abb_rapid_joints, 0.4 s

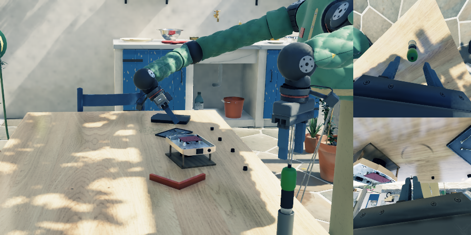R joints 68 24 -85 86 108 -91 61, 691 41 106, -59 20 -78, -8 -98 -19, 6. L joints 34 100 -50 88 99 -75 -60, 534 905 246, 0 0 -100, 77 63 0, 60. Torso joints 727. Camera 952 1983 593, -13 -96 -24, -99 13 2
T_ROB_R: MoveAbsJ [68.4,24.0,-85.0,86.4,108.4,-91.2,61.5], vmax, fine, tool0;
T_ROB_R: g_MoveTo 6.0;
T_ROB_L: MoveAbsJ [34.4,99.7,-49.8,87.8,98.8,-75.1,-60.4], vmax, fine, tool0;
T_ROB_L: g_MoveTo 59.5;
Set_torso [726.6];

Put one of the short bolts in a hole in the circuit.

T_ROB_R: MoveAbsJ [65.9,16.4,-82.6,76.3,119.3,-95.9,67.4], vmax, fine, tool0;
T_ROB_R: g_MoveTo 0.3;
T_ROB_L: MoveAbsJ [34.5,99.8,-49.8,87.9,98.8,-75.1,-60.3], vmax, fine, tool0;
